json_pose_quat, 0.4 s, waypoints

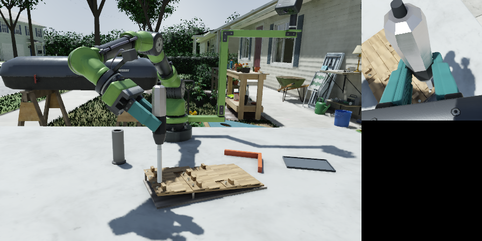R 564 -36 210, 19 77 -60, 97 -24 0, 30. Camera 1157 4 359, -97 2 -24, 2 100 1
{"arm": {"position": [0.564, -0.036, 0.210], "rotation": [0.275, -0.704, -0.553, -0.351], "gripper": 0.030}}

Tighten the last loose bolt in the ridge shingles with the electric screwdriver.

{"arm": {"position": [0.549, -0.032, 0.201], "rotation": [0.233, -0.701, -0.570, -0.361], "gripper": 0.001}}
